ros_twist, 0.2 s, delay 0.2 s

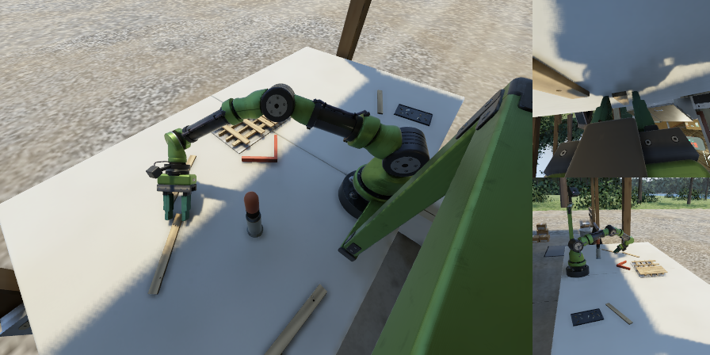R 387 440 778, -48 59 -65, -77 -63 0, 39. Camera 29 445 1297, 40 -44 -80, -74 -67 0

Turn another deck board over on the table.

twist: {linear: {x: 0.000, y: 0.000, z: 0.000}, angular: {x: -0.01, y: -0.01, z: 0.00}}
gripper: {position: 0.000}
